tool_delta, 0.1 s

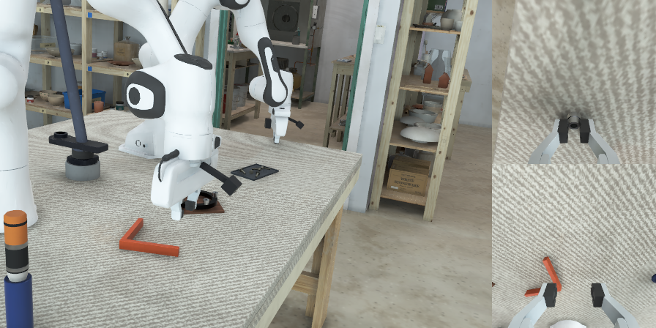R -85 377 921, 0 100 0, -36 0 -93, 40. L 170 507 2073, 0 100 0, 9 0 -100, 13. Camera 528, 3 29 96, 100 -9 0

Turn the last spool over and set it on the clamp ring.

R497486499506500500500 L500501486499500500497
